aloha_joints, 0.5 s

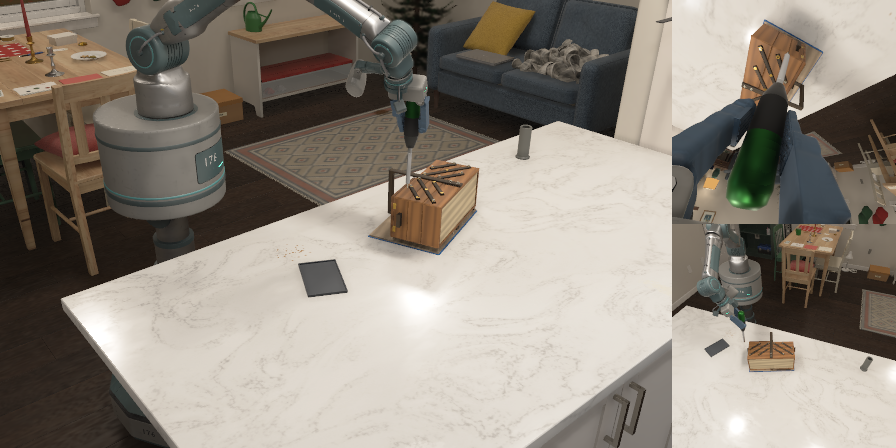R joints 10 51 66 29 70 -111, 716 -7 1098, 0 47 -88, -100 2 1, 36. Torso joints 305. Base. Camera 1124 -1556 1674, -31 83 -47, 94 35 -1
[0.177, 0.886, 1.159, 0.511, 1.227, -1.936, 0.40, 0.305, 0.000, 0.000, 0.000]

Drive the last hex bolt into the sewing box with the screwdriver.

[0.169, 0.965, 1.092, 0.595, 1.232, -1.971, 0.00, 0.305, 0.000, 0.000, -0.001]
